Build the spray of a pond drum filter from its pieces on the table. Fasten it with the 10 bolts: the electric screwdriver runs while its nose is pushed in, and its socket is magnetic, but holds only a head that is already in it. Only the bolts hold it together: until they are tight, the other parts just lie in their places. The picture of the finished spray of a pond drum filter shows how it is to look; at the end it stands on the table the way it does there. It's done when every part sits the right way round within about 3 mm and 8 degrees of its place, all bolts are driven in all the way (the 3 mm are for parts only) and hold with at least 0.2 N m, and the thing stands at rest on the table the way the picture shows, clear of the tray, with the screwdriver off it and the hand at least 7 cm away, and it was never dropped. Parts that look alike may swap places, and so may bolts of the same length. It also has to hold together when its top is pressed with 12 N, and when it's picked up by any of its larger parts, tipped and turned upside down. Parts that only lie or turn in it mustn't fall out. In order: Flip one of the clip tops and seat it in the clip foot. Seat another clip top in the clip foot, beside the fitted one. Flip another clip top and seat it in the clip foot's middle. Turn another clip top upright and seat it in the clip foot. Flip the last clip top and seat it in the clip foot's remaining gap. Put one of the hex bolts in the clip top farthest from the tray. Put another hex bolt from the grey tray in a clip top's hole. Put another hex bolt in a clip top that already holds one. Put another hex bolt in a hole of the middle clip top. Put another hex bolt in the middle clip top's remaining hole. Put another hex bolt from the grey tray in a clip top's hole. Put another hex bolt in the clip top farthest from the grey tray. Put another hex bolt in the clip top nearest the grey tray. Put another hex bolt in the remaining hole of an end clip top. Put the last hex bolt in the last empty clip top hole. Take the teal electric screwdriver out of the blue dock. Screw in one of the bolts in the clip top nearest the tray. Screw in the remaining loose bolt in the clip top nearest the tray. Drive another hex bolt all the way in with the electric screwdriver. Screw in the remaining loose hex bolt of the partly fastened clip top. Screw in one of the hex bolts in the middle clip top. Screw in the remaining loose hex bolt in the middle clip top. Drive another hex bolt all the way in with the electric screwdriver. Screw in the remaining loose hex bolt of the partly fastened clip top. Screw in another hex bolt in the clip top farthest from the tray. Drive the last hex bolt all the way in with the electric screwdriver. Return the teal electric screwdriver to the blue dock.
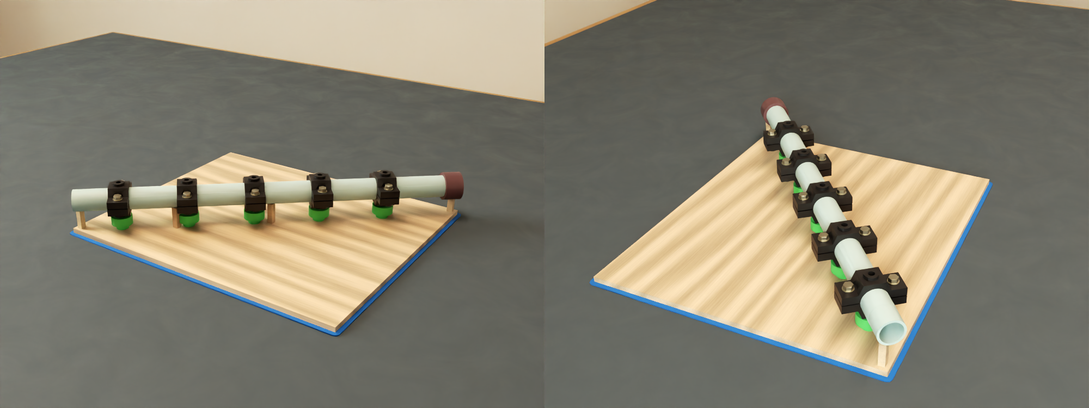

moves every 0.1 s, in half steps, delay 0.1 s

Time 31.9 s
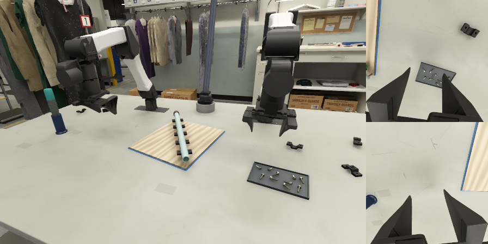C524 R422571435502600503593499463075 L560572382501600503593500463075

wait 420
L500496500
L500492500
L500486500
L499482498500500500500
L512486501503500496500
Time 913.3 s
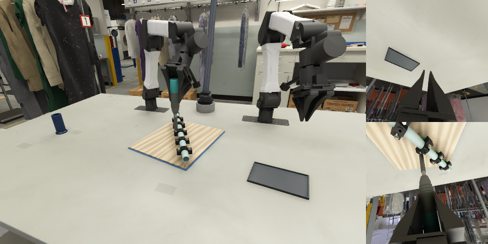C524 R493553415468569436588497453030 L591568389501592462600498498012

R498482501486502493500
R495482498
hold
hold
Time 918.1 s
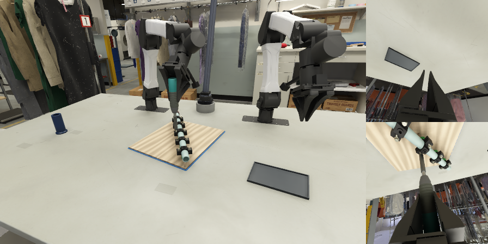C524 R492553416469568434588493452030 L592568389501592462600498498012

hold
hold
hold
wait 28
R502480490
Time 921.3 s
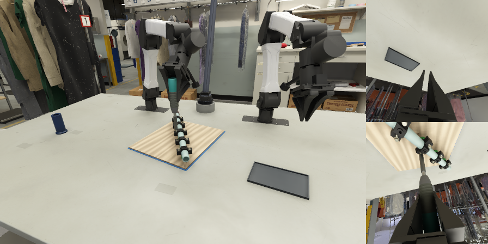C524 R492553416469568434588493452030 L592568389501592462600498498012

R502478490
R500476491
R499476494
R500478496
hold
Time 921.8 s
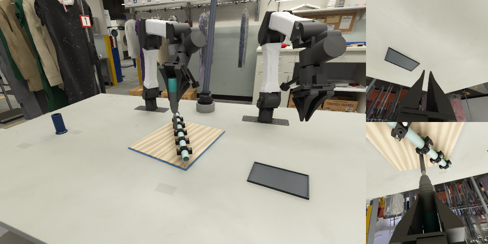C524 R492553416469568434588493452030 L592568389501592462600498498012

R499482494
R501482493
R502482495
R499484494
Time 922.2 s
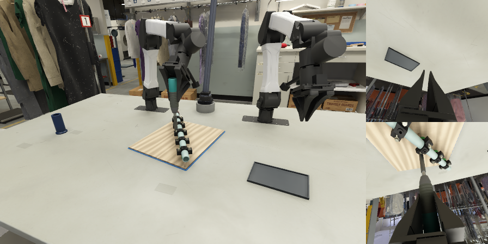C524 R492553416469568434588493452030 L591568389501592462600498498012

hold
hold
hold
hold
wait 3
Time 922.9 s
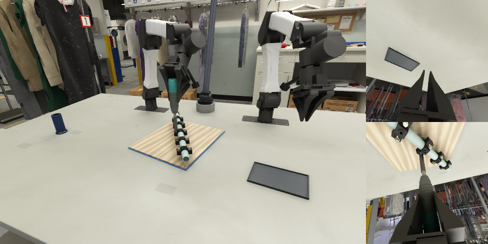C524 R492553416469568434588493452030 L592568389501592462600498498012

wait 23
R500480491
R498476490
R499470489
R501472493
R502472495
R499474494
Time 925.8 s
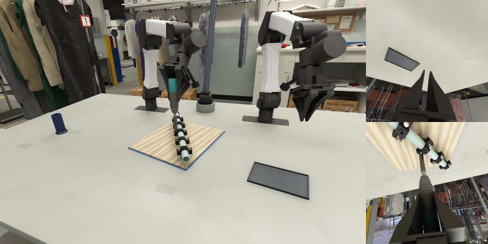C524 R492553416469569434588494453030 L592568389501592462600498498012

R497476495
R498476492
R500476491
R503478492
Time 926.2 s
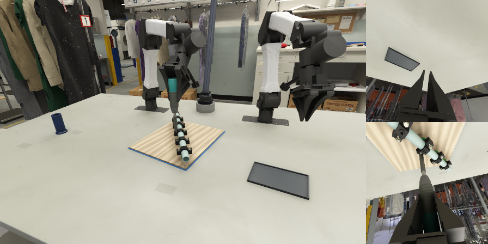C524 R492553416469569434588494452030 L592568389501592462600498498012

R500482491
hold
R502482490
hold
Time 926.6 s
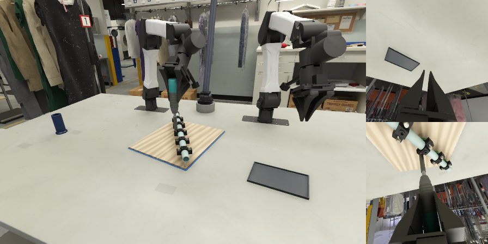C524 R492553416469569434588494452030 L592568389501592462600498498012

hold
hold
hold
hold
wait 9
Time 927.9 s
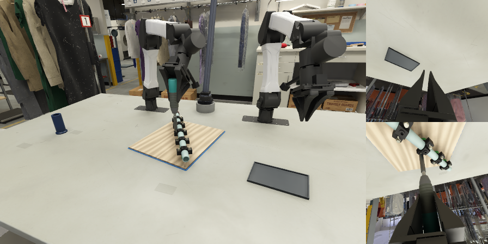C524 R492553416469569434588494452030 L592568389501592462600498498012

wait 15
R500482491
R497486493495502498500
R497494495499500498500
R496504502503500501500
R496518511508498503500
R494534520516498506500
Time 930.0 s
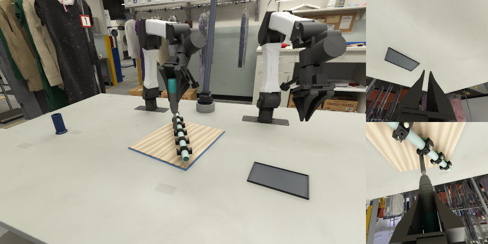C524 R492554416470569435588494453030 L592568389501592462600498498012

R492552530523496507500
R487568537531496510500
R489578547536494512500
R486582551539494513500
R483586552540494514500
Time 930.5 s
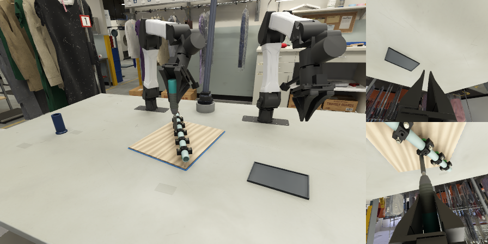C524 R492555417470570435588494453030 L592568389501592462600498498012

R484588556542494514500
R482590559544494515500
R483594563547492515500
R480598567549494515500
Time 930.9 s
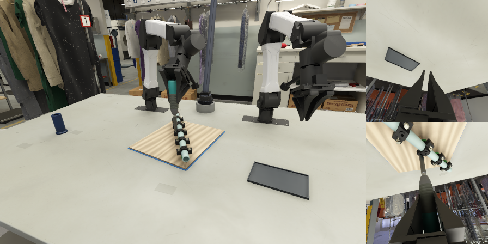C524 R492556417470570435588494453030 L592568389501592462600498498012

R482602570552492516500
R481606573552492517500
R481608573554492517500
R477608573
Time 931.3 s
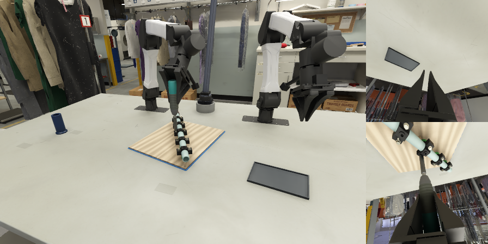C524 R492556417470570436588495453030 L592568389501592462600498498012

R480608576
hold
hold
R478610576
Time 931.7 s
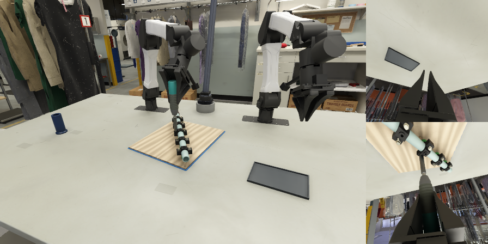C524 R492556417470570435588494453030 L592568389501592462600498498012

hold
hold
hold
hold
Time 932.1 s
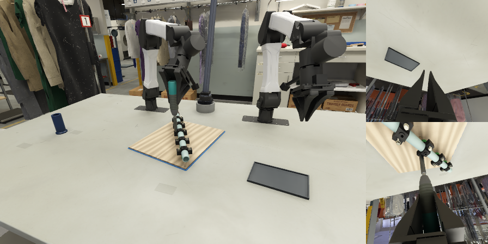C524 R492556417470570435588494453030 L592568389501592462600498498012

R480608576
hold
R478608575
hold
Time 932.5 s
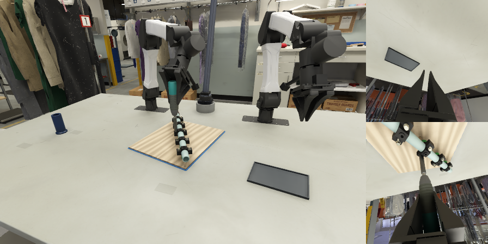C524 R492557417470570435588494453030 L592568389501592462600498498012

R478608576
hold
R480610576
hold
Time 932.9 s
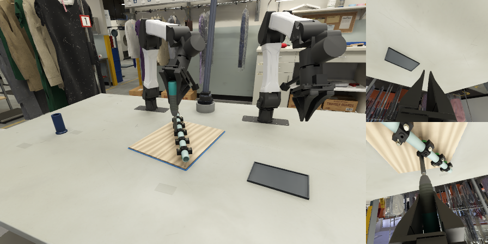C524 R492557417470570435588494453030 L592568389501592462600498498012

hold
R478608576
R478606576
hold
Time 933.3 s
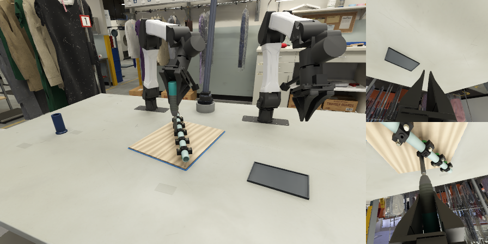C524 R492557417470570436588494453030 L592568389501592462600498498012

hold
hold
hold
hold
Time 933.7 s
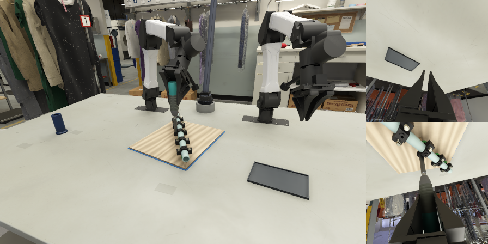C524 R492557417470570435588495453030 L592568389501592462600498498012

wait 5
R481600573552492517500
R482580557542494514500
R483558539531498510500
R490536527519498509500
R493514514511500504500
R493498503503502501500
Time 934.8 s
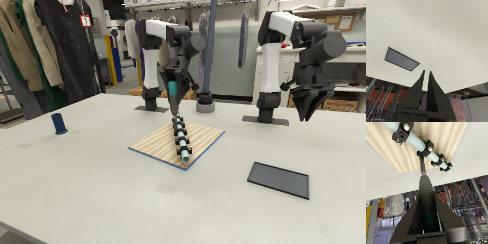C524 R492556416469569434588494453030 L592568389501592462600498498012

R497480495496502500500
R499464487488504497500
R496448482485506496500
R496440482
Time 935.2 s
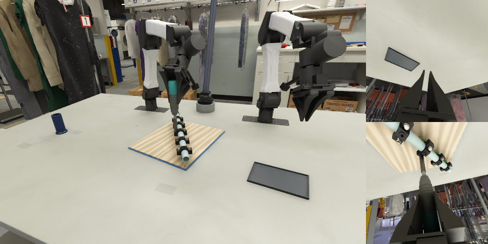C524 R492555416469569434588494452030 L591568389501592462600498498012

R499434485
R498436490485502496500
R494452492490502498500
hold
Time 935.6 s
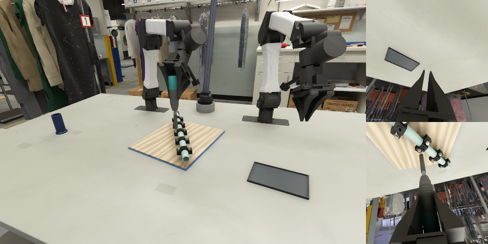C524 R492550416469569434588493452030 L592568389501592462600498498012

R498468492
hold
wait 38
R508472494489494496500
R519470498489484494500
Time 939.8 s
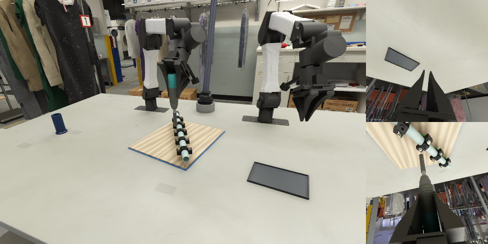C524 R492549416469569435588494452030 L592568389501592462600498498012

R527466501486472493500
R533460504482460495500
R537452507478454495500
R538446506476452496500
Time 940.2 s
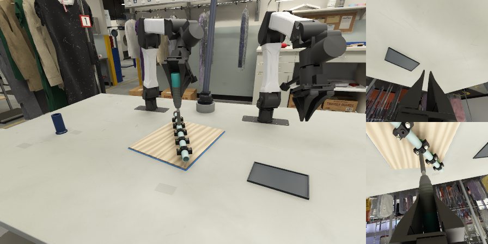C524 R496548418483568429595492469030 L592568389501592462600498498012

R533450504474458497500
R526458499474464497500
R513472494478476495500
R503482488480486494500
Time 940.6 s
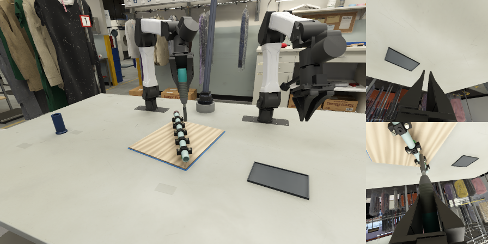C524 R502545421505562422600492500030 L591568389501592462600498498012

R497484484
R496480482
R500472482
R503468483
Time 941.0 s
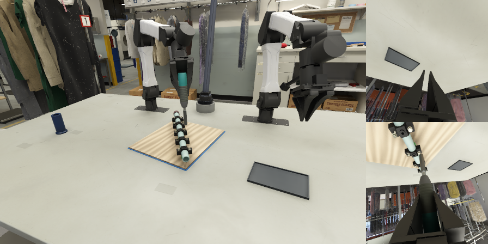C524 R501549421510560421599493507030 L592568389501592462600498498012

hold
R504462485
hold
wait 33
R504464485
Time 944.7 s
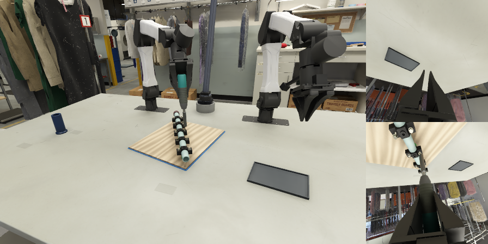C524 R500550421510560421600493507030 L592568389501592462600498498012

R501466484
R500468482
R500468482
R503466483
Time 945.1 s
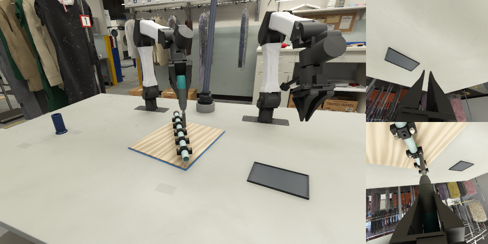C524 R500551421510560421599493507030 L592568389501592462600498498012

R505468482
R508468483
R506470484
hold
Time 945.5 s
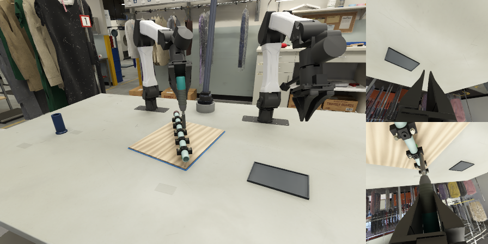C524 R500551420510560420599492507030 L591568389501592462600498498012

hold
R507468486
hold
hold
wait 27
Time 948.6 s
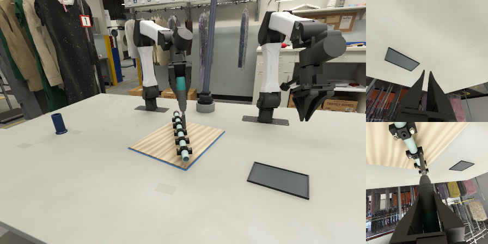C524 R500552420510559420599492507030 L592568389501592462600498498012

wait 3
R507466481490502493500
R509466478493502494500
R510466475496500495500
R510466475496500497500
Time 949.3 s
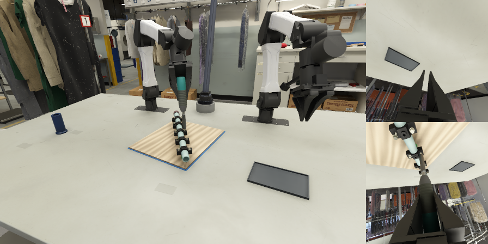C524 R500552419510561421600493507030 L591568389501592462600498498012

R509466476496500495500
R509468476496502495500
R509470476496502495500
hold
